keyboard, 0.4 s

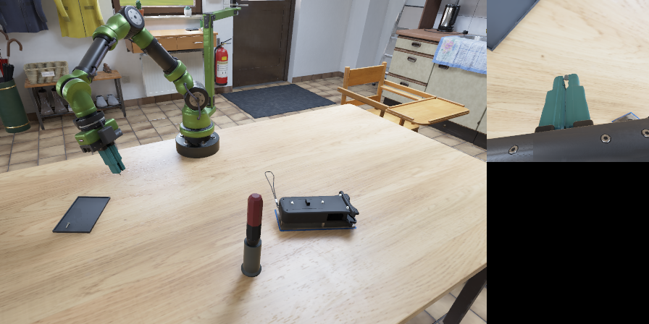R -325 447 696, 32 95 -7, 47 -9 88, 5. Camera 584, 2 52 86, 100 -3 0

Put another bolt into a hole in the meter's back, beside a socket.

> d59 r54 w36 i3 q7 j9 x5
